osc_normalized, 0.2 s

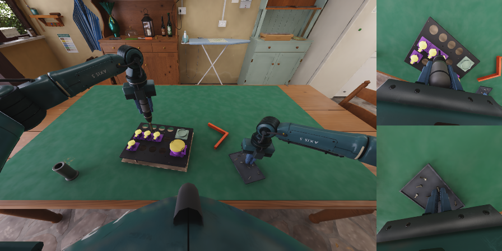R 415 -282 18, -6 0 -100, -20 -98 1, 8. L 552 183 207, 1 0 -100, 26 -97 1, 35. Base. Head 0 44. Camera 112 0 538, 72 0 -70, 0 -100 0

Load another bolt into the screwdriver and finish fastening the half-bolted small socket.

[0.001, -0.001, -0.011, 0.000, 0.000, 0.000, 0.84, 0.000, 0.000, 0.000, 0.000, 0.000, 0.000, 0.54, 0.000, 0.000, 0.000, 0.000, 0.000]
